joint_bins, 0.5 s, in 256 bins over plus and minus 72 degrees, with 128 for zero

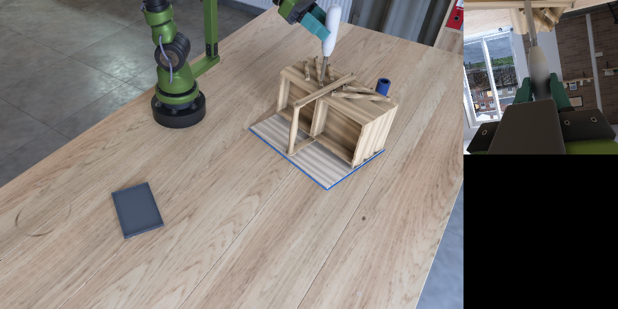R joints -27 -15 10 129 -87 38 -94, 383 148 1088, 90 -1 -43, 2 100 0, 33. Camera 708 -728 1533, -41 59 -69, 82 57 1

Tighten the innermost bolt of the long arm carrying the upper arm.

129 130 128 128 125 127 132 0
